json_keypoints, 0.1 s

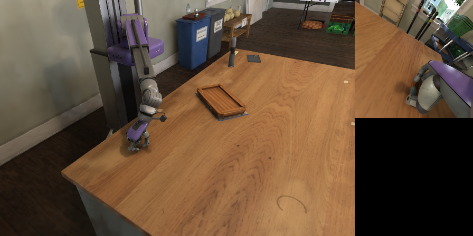R 588 -579 -1, 8 2 -100, -25 -97 -4, 0, tips 18 33 104, 18 63 104, 7 32 70, -8 28 64, -17 30 56. Base. Camera 1160 -1100 698, -47 67 -58, 82 57 -2
{"arm": {"points": [578.2, -581.3, 118.8, 590.5, -569.5, -0.4, 585.4, -588.8, -1.2], "thumb": [17.5, 33.2, 103.7], "index": [18.2, 63.1, 104.1], "middle": [6.9, 32.3, 69.9], "ring": [-7.7, 28.5, 64.1], "little": [-16.7, 30.5, 56.5]}, "base": [0.0, 0.0, 0.000]}

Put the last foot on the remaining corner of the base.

{"arm": {"points": [586.0, -566.0, 144.7, 598.2, -554.1, 25.5, 593.2, -573.4, 24.7], "thumb": [17.9, 40.8, 99.6], "index": [19.4, 56.1, 100.9], "middle": [6.8, 32.3, 69.8], "ring": [-8.1, 28.3, 63.4], "little": [-16.7, 31.5, 57.5]}, "base": [0.0, -0.1, 0.000]}
